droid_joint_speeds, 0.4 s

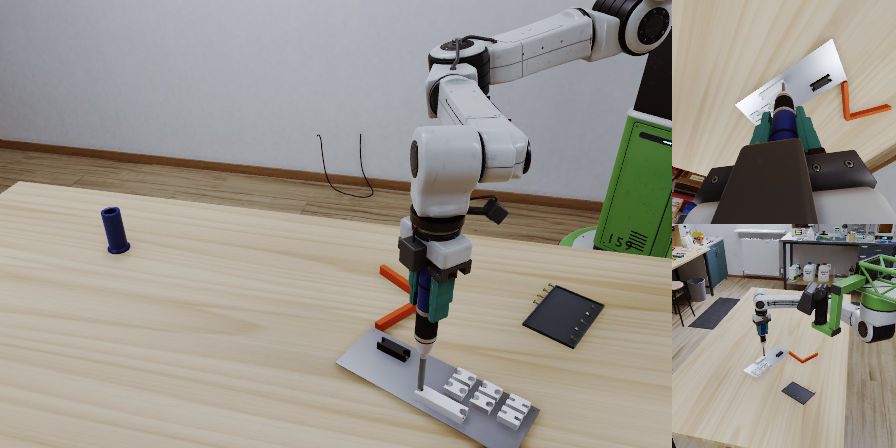R joints 24 81 -86 77 81 -91 64, 962 87 194, 0 1 -100, -19 -98 -1, 33. Torso joints 430. Base. Camera 1478 479 721, -56 -64 -53, -75 66 0

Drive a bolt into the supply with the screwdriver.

[0.00, -0.03, -0.01, -0.02, -0.02, 0.02, -0.01, 0.84, 0.000, 0.000, 0.000, 0.000]
